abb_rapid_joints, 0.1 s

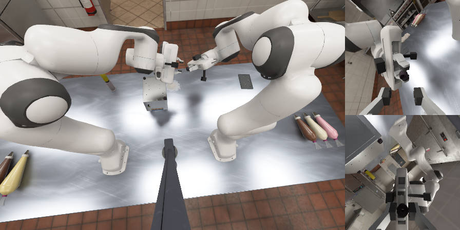R joints 1 1 -2 141 68 101 -103, 415 -162 309, -40 92 -8, -70 -25 67, 18. L joints 10 -2 35 134 106 45 -175, 420 -106 331, 0 -94 -34, -71 24 -66, 36. Camera -102 -6 889, 39 -4 -92, -11 -99 0
T_ROB_R: MoveAbsJ [1.2,0.8,-2.2,141.2,68.0,101.0,-103.0], vmax, fine, tool0;
T_ROB_R: g_MoveTo 18.0;
T_ROB_L: MoveAbsJ [9.7,-2.0,35.0,133.8,106.4,44.9,-175.1], vmax, fine, tool0;
T_ROB_L: g_MoveTo 36.5;

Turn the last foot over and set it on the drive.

T_ROB_R: MoveAbsJ [1.9,0.1,-1.6,141.5,69.5,100.0,-102.6], vmax, fine, tool0;
T_ROB_R: g_MoveTo 12.2;
